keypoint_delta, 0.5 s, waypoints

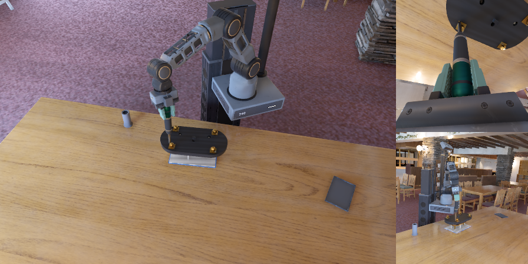R -113 791 834, 10 98 -18, 88 0 48, 30. Base. Camera 1088, 1 73 68, 100 -1 0

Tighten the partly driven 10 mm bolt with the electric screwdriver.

R500501500526500515474500485
